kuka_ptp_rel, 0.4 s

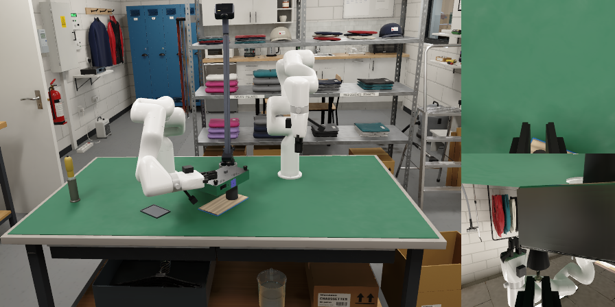R joints 15 49 -11 83 77 113 43, 527 -21 187, -55 84 -4, -84 -55 0, 6. L joints -1 -26 -1 135 -1 71 78, 402 344 270, 0 0 -100, 98 -18 0, 14. Camera 2058 201 797, -94 -8 -32, -8 100 -3

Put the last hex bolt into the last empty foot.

R: PTP_REL {A1 -0.02, A2 0.15, A3 0.03, A4 -0.05, A5 -0.02, A6 -0.04, A7 -0.10}
R: GRIP(0.0)
